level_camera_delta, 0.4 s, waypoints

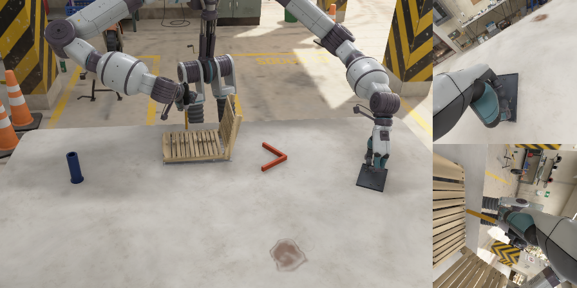R -62 799 1561, 84 44 33, -42 14 90, 0, tips 86 117 98, 31 58 100, 7 49 87. L 586 943 1291, -11 99 7, -3 -7 100, 2, tips 24 -42 133, 27 -74 135, 9 -55 93. Base. Camera 966, 0 54 84, 100 0 0

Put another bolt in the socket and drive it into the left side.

R499500499500500500500t497501501i500499495m501502494 L500500500500500500499t500500500i500500500m500500499 B500500500
